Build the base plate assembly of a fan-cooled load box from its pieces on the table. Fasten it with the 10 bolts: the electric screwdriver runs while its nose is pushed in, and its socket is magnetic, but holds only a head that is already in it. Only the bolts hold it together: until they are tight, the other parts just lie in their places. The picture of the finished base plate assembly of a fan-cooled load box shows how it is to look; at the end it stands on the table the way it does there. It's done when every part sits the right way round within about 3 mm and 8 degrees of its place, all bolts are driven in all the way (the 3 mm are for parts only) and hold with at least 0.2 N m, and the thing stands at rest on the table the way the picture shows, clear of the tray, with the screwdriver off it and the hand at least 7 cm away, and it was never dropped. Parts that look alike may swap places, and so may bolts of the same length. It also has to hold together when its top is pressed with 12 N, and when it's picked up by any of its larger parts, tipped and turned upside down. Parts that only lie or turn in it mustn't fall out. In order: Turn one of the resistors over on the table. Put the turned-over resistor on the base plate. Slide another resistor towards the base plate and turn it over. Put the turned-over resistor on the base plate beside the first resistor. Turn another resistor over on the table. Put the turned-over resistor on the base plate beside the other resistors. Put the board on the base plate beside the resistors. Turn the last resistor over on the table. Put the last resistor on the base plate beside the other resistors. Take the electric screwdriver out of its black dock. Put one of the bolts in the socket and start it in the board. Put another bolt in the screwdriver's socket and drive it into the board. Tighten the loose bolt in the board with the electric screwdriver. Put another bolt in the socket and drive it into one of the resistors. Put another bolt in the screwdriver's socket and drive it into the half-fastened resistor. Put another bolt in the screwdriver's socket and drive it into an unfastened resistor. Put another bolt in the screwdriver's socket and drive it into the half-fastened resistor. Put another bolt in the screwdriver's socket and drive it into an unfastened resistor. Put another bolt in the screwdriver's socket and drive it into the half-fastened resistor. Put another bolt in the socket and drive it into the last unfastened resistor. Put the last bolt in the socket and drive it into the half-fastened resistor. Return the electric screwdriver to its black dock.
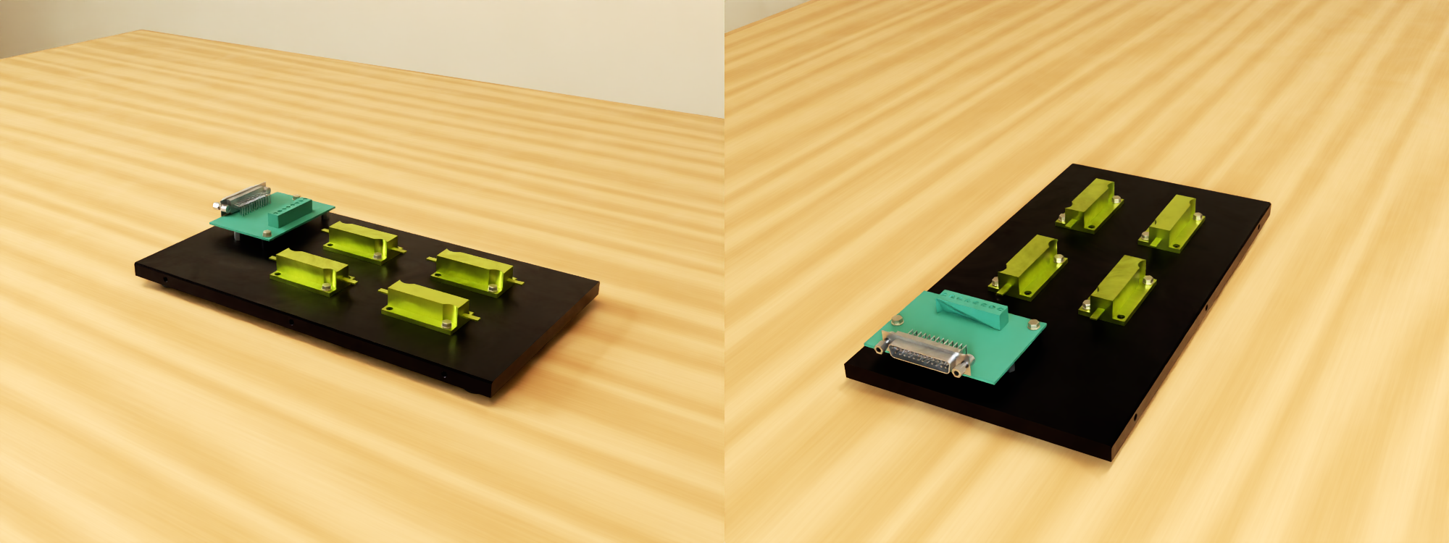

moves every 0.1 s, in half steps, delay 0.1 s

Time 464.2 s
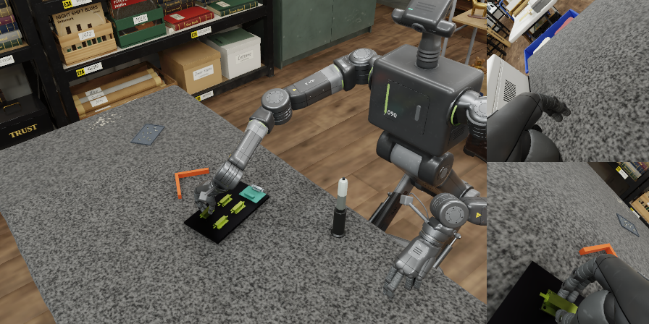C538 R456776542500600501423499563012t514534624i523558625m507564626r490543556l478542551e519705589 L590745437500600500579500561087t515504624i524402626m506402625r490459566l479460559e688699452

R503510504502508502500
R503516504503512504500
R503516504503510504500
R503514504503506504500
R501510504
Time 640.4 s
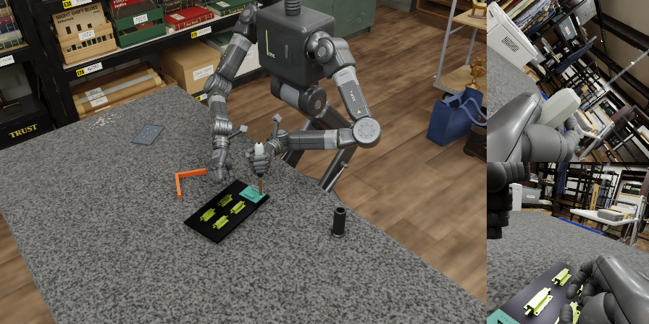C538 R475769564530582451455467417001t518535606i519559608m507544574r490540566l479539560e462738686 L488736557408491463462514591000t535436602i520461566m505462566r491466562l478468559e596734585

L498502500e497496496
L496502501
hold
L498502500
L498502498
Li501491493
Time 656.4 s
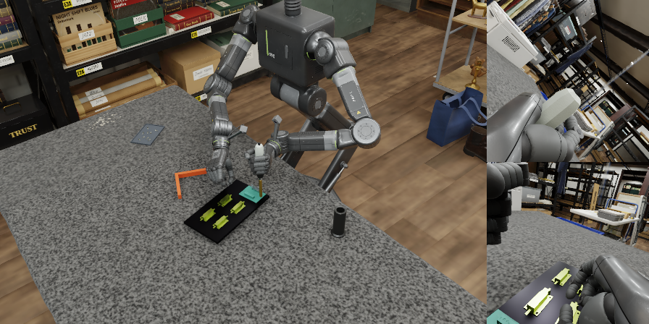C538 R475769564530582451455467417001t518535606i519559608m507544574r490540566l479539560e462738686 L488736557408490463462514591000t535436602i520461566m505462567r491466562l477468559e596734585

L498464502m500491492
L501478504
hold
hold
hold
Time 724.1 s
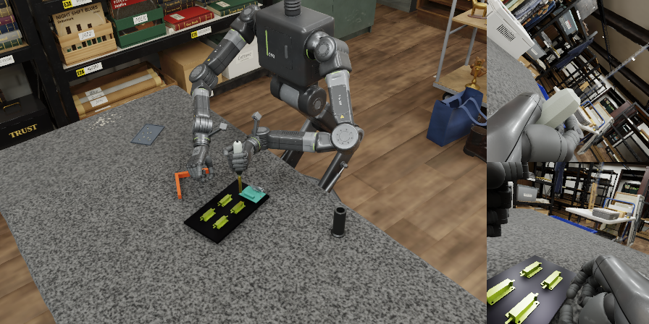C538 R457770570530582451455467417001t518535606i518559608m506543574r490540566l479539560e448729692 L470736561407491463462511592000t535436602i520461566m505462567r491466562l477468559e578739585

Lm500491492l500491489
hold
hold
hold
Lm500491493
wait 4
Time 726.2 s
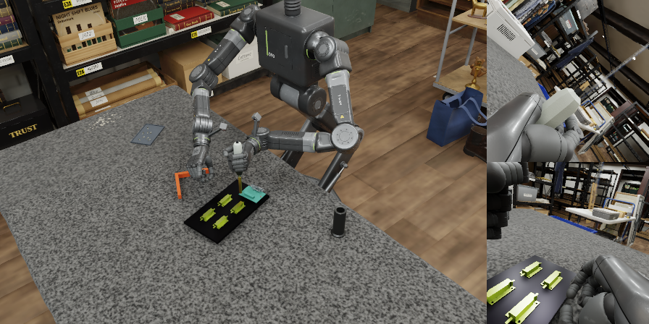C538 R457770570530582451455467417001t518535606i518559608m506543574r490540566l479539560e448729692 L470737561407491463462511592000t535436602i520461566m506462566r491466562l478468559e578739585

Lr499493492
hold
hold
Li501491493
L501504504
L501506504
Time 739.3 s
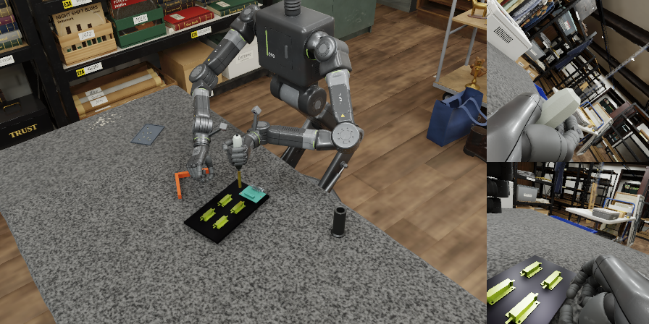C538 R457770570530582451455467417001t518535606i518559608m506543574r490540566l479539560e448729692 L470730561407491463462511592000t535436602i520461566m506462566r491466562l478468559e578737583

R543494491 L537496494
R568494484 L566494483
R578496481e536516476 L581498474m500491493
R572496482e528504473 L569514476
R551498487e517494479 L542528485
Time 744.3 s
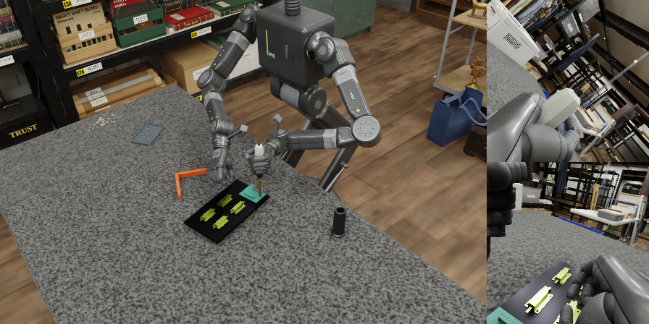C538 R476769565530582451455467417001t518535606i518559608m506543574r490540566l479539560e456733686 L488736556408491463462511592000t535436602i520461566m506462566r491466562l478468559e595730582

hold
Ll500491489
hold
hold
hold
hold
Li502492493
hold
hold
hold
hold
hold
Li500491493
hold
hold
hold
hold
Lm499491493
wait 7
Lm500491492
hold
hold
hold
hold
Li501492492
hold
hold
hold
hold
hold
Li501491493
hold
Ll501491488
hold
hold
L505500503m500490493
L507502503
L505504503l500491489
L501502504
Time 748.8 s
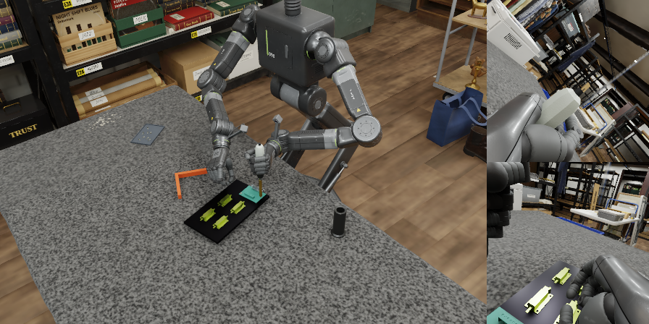C538 R476769565530582451455467417001t518535606i518559608m506543574r490540566l479539560e456733686 L488736556407491463462511592000t535436602i520461566m506462566r491466562l478468559e596730582

L501502504
L501502504
L501506504
L500508502l499491489
L502510502
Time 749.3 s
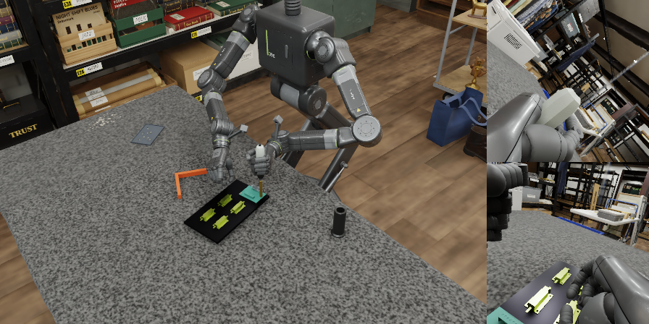C538 R476769565530582451455467417001t518535606i518559608m506543574r490540566l479539560e456733686 L488737556407491463462511592000t535436602i520461566m506462566r491466562l478468559e596730583

L502510502
hold
L500508502
L498508502
L498508502502500500500
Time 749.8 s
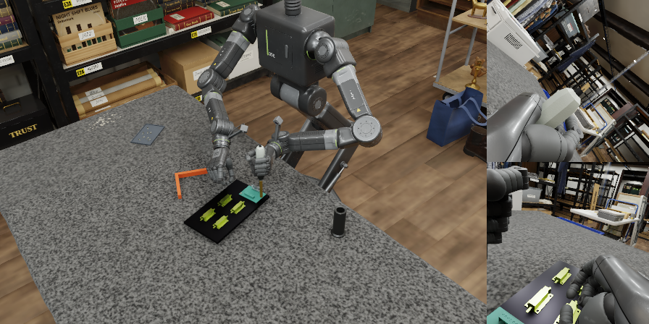C538 R476769565530582451455467417001t518535606i518559608m506543574r490540566l479539560e456733686 L489738556407491463462512592000t535436602i520461566m506462566r491466562l478468559e596730583

L500506500
hold
hold
L503506506
hold
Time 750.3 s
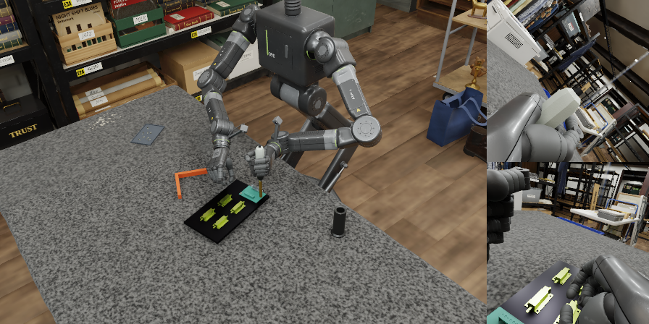C538 R476769565530582451455467417001t518535606i518559608m506543574r490540566l479539560e456733686 L488738555407492463462511592000t535436602i520461566m506462566r491466562l478468559e595730583

L503506506
L501506506
hold
L499506504
hold
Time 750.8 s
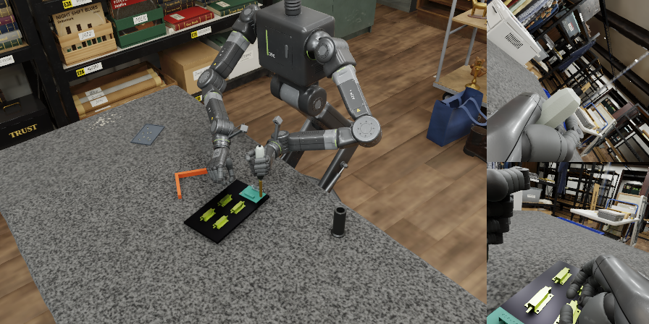C538 R476769565530582451455467417001t518535606i518559608m506543574r490540566l479539560e456733686 L488738556407491463462511592000t535436602i520461566m506462566r491466562l478468559e595730583

hold
L500504500r499492493
L502504500m499491492
hold
L504504501
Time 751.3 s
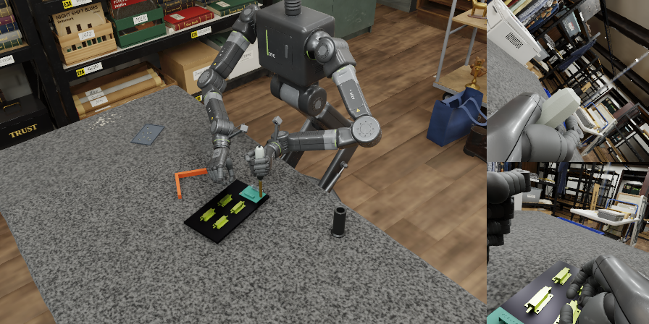C538 R476769565530582451455467417001t518535606i518559608m506543574r490540566l479539560e456733686 L488738556407492463462511592000t535436602i520461566m506462566r491466562l478468559e595731583

L505504503
hold
hold
hold
L503506504
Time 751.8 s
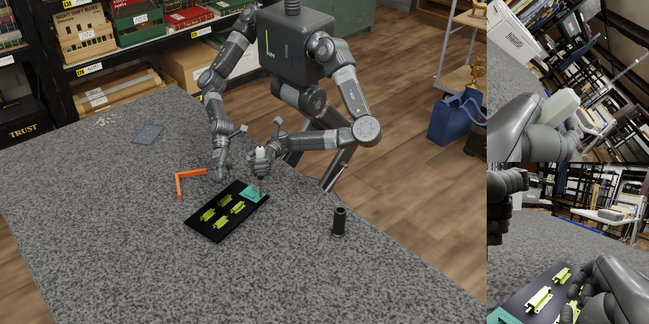C538 R476769565530582451455467417001t518535606i518559608m506543574r490540566l479539560e456733686 L488738556408491463462511592000t535436602i520461566m505462566r491466562l478468559e596731583

Ll500491488
hold
hold
hold
L502506502m500491493
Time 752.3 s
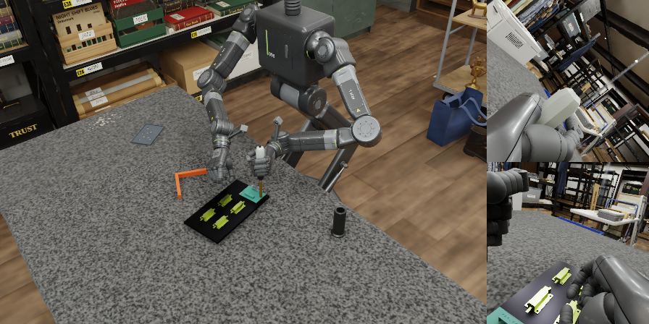C538 R476769565530582451455467417001t518535606i518559608m506543574r490540566l479539560e456733686 L488738556408491463462511592000t535436602i520461566m505462566r491466562l478468559e596731583

hold
hold
Li500491493
hold
hold
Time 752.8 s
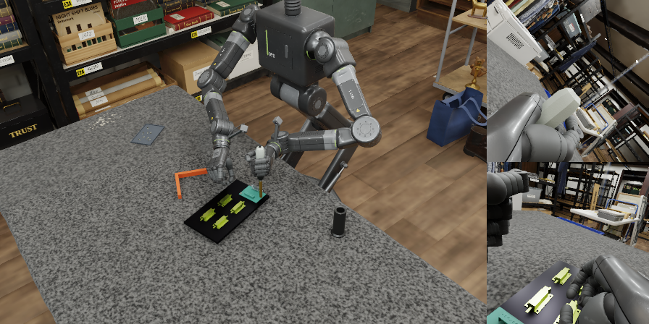C538 R476769565530582451455467417001t518535606i518559608m506543574r490540566l479539560e456733686 L488738556408491462462511592000t535436602i520461566m505462566r491466562l478468559e595731583

hold
hold
hold
hold
hold
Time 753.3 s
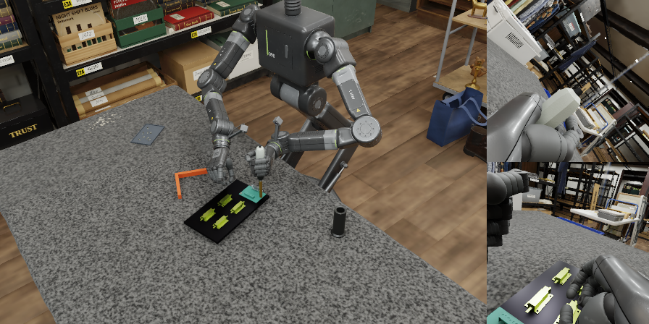C538 R476769565530582451455467417001t518535606i518559608m506543574r490540566l479539560e456733686 L488738556408491463462511592000t535436602i520461566m505462566r491466562l478468559e595731583

Li501491493
Lr498493492
hold
Lm500491492
hold
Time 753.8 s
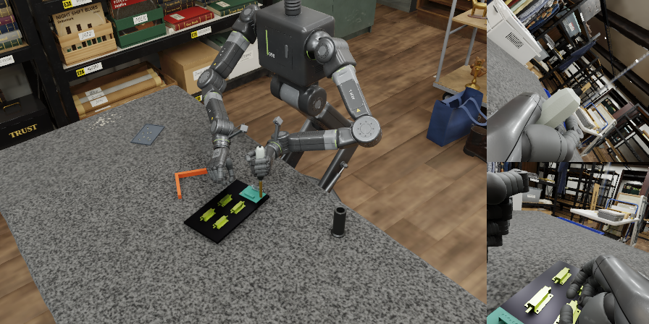C538 R476769565530582451455467417001t518535606i518559608m506543574r490540566l479539560e456733686 L488738556408491463462511592000t535436602i520461566m505462566r490466562l478468559e595731583

hold
Lr499493493
hold
L502504502r500493493
L502500502
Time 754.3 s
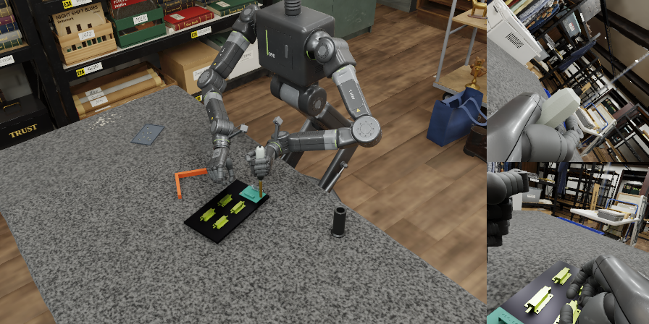C538 R476769565530582451455467417001t518535606i518559608m506543574r490540566l479539560e456733686 L488738556408491463462511592000t535436602i520461566m506462566r490466562l478468559e595731583

L502496502i502492492e501492494
L502490502
L504480501
L505462503
L503454506
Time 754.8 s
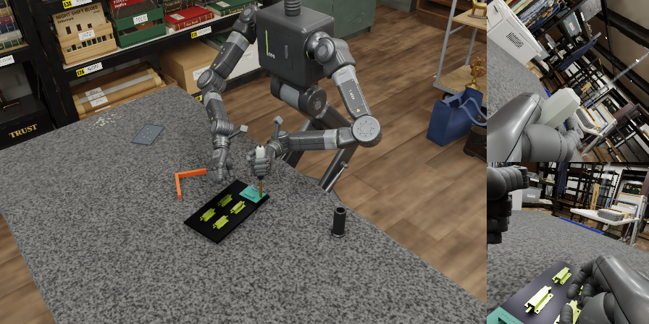C538 R476770565530582452455467417001t518535606i518559608m506543574r490540566l479539560e456733686 L489737556408491463462510592000t535436602i521461566m506462566r491466562l478468559e596730582

L499460506i500491493
L497472505
hold
hold
L501496504m499490493r499492493
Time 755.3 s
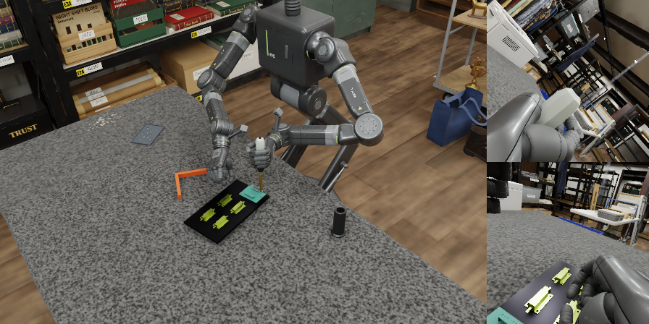C538 R476769565530582451455467417001t518535606i518559608m506543574r490540566l479539560e456733686 L489729556408491463462511592000t535436602i520461566m506462566r491466562l478468559e596727581

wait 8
Ll500491489
hold
hold
Li501491493m500490493
hold
Lr499492494
hold
hold
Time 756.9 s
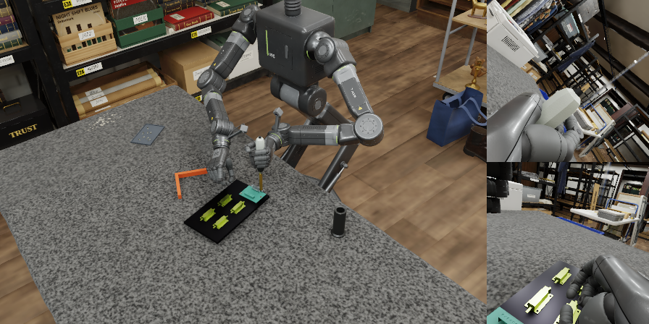C538 R476769565530582451455467417001t518535606i518559608m506543574r490540566l479539560e456733686 L489729556407491463462511592000t535436602i520461566m505462566r491466562l478468559e596727581

hold
hold
Li501491493
Lr499493493
Lm500491493
hold
hold
hold
hold
hold
Ll499491489
hold
hold
Lm500491492
Ll500491489
hold
Lr499493492
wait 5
Lr499492493
hold
hold
Li500491493
hold
hold
Lm499491493
Li501491493
Lr500492493
Ll500491488
hold
hold
hold
R499496504
R494496511500502500500e490492504 L493490507502502500500
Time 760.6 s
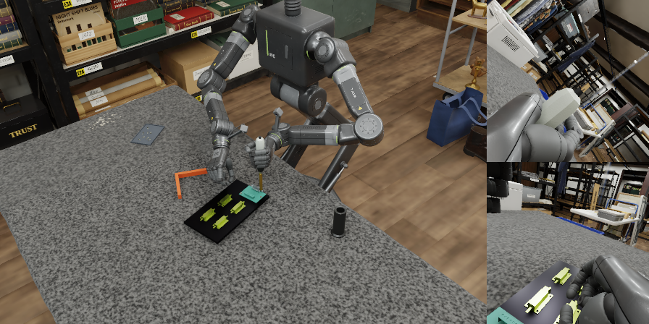C538 R476769565530582451455467417001t518535606i518559608m506543574r490540566l479539560e456733686 L489729556407491463462511592000t535436602i520461566m505462566r491466562l478468559e596727581

R483498521502504502500 L484484513504504501500
R466498540505506505500 L466472526509508507500m500491493r499493493
R453500559509510507500 L450468539516510510500
R440500579512514508500 L433466550520514511500e443526501
R438500590512514508500 L422472558522516512500
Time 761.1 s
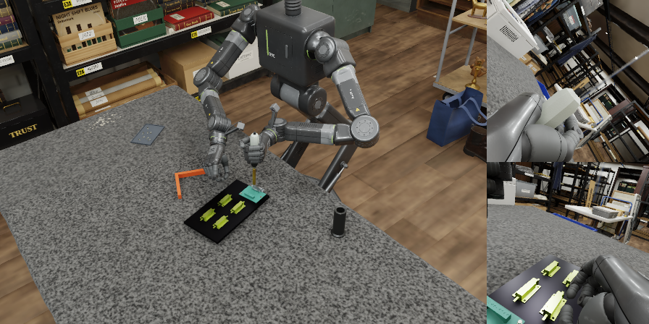C538 R469770572525585453452469418001t518535606i518559608m506543574r490540566l479539560e451733692 L482725560406489467466503594000t535436602i520461566m505462566r491466562l478468559e592729581

R434500592512514508500e453500573 L415480561523518514500i502491493
R434500592512514510500 L413486561523518516500e420534518
R434498590512514510500 L412496555523518516500
R434498592514514510500 L411504549523518516500
R434502592513516508500e467486570 L409508550523518514500
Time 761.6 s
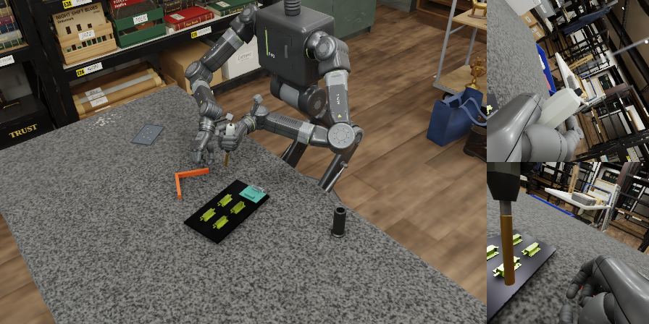C538 R452770594512591459444472422001t518535606i518559608m506543574r490540566l479539560e440733711 L461721575404481478482481596000t535436602i521461566m505462566r491466562l478468559e572738584

R434506590513516508500 L413508549523518514500
R434508588513514508500 L421508548522516512500i500491493e436514527
R434506590513514506500 L430510542520514511500
R436506592513514506500 L451506533513510508500
R438506591515514506500e483476566 L471504519507506503500m500491493
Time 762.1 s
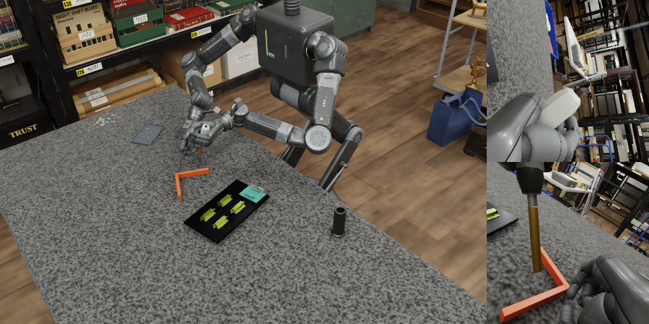C538 R434772617501595469436477427001t518535606i518559608m506543574r490540566l479539560e434730729 L439723587405472487499461592000t535436602i520461566m505462566r491466562l478468559e554744592

R436504590515516508500 L487500508504504501500
R434502588515516508500 L496498503502502500500r499492493
R431500587515514506500e492470558
R431498585515514506500
R433500584515516506500
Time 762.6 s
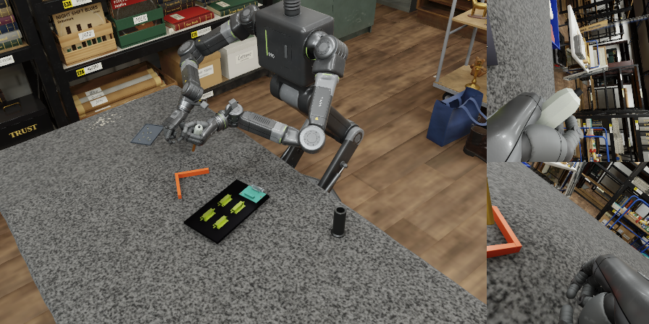C538 R417774640492598482428482433001t518535606i518559608m506543574r490540566l479539560e431724745 L435724589405470489503458591000t535436602i520461566m506462566r491466562l478468559e551745594

R435504586515516506500e496470549
R434506588515514504500
R432506591515514504500
R432504592515514504500
R434502592515516504500
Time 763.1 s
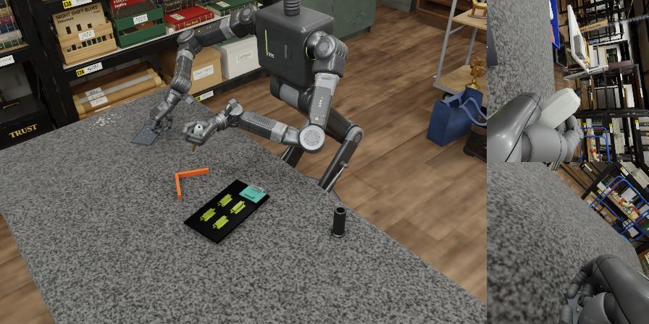C538 R399775663487599496420487441001t518535606i518559608m506543574r490540566l479539560e430716758 L435724589405470489503458591000t535436602i520461566m506462566r491466562l478468559e551745594

R434502590515516504500 L504498499
R435504584515516504500e503476528
R438504577515514504500
R447504570513512504500
R462502553511508502500
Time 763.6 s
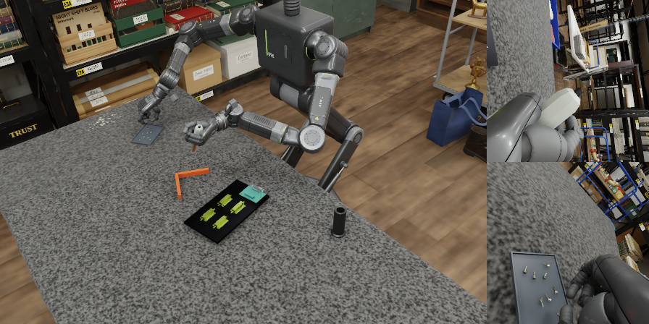C538 R382777685485598510413491451001t518535606i518559608m506543574r490540566l479539560e431710767 L435724589405470489503458591000t535436602i520461566m506462566r491466562l478468559e551745594

R478500536507506503500 Li501492492
R490498516 Lr498492493
hold
hold
Li501491493
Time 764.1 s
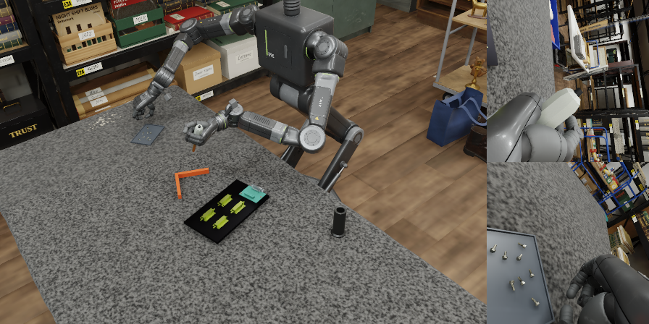C538 R375778694484597515411492455001t518535606i518559608m506543574r490540566l479539560e432709769 L435724589405470489503458591000t535436602i520461566m506462566r490466562l478468559e551745594

hold
Ll501490489
Lr499492493
hold
hold
Lr500492493l500491489
hold
Ll499491489
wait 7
Lr499492494
hold
hold
Li501491493
hold
hold
hold
Lr498493493
hold
hold
hold
hold
hold
Lr500493493
hold
hold
hold
hold
hold
Lm499491493
hold
Li500491493
hold
hold
hold
hold
Li501491493
hold
hold
hold
Lm500491493
hold
hold
hold
Lr499492493
hold
hold
Li502491493
hold
hold
hold
hold
hold
R504500497 Li500491493m500491492
R509508492
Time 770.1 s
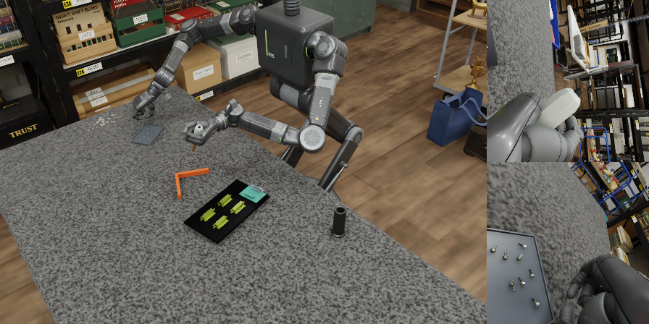C538 R375778694484597515411492454001t518535606i518559608m506543574r490540566l479539560e432709769 L435724589405470489503458591000t535436602i521461566m505462566r491466562l478468559e551745594

R514520486
R516532477502502500500
R514538475
R511534480 Lm500491493
R507524491
